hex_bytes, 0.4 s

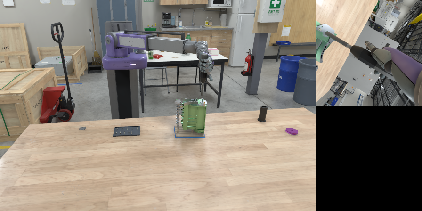R 196 310 1065, -66 29 -70, 74 7 -67, 0, tips 66 96 79, 21 46 90, 5 37 84, -11 33 79, -28 41 74. Base. Camera 659, -1 42 91, 100 1 0

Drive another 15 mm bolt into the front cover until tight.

6D158C93E95293492CFFF800800800800800800800800800800800800800800800800800800
